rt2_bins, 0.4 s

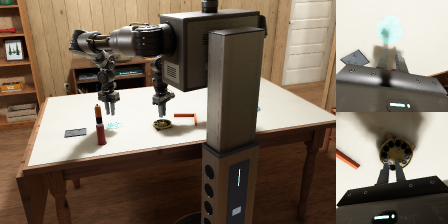R 441 21 827, 0 -1 -100, -47 89 0, 18. L 557 281 857, 0 0 -100, -82 -58 0, 21. Base. Camera -957 743 1509, 81 -44 -39, -49 -87 -3

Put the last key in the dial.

0 133 146 111 129 128 130 228 128 128 128 128 128 128 205 128 128 128
